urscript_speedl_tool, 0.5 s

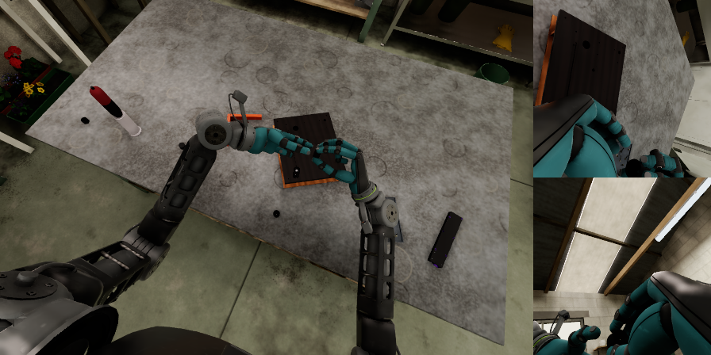R 130 481 246, -92 0 39, 23 -80 56, 14, tips 16 31 125, 25 59 125, 6 61 126, -10 43 56. L 94 482 262, 92 0 -39, -23 -80 -55, 38, tips 15 -20 125, 23 -73 126, 6 -73 125, -10 -40 66. Base. Camera 736, 0 93 36, 100 0 0

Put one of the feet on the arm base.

speedl(in_tool([0.000, 0.000, 0.000, 0.00, 0.00, 0.00]), a=5) # right
rq_move(254) # right
set_thumb([0.000, 0.000, 0.000]) # right
set_index([0.000, 0.000, 0.000]) # right
set_middle([0.000, 0.000, 0.000]) # right
set_ring([0.000, 0.000, 0.000]) # right
speedl(in_tool([0.000, -0.001, 0.041, 0.00, 0.00, 0.00]), a=5) # left
rq_move(154) # left
set_thumb([0.000, 0.000, 0.000]) # left
set_index([0.000, 0.000, 0.000]) # left
set_middle([0.000, 0.000, 0.000]) # left
set_ring([0.000, 0.000, 0.000]) # left
set_base([0.000, 0.000, 0.000])
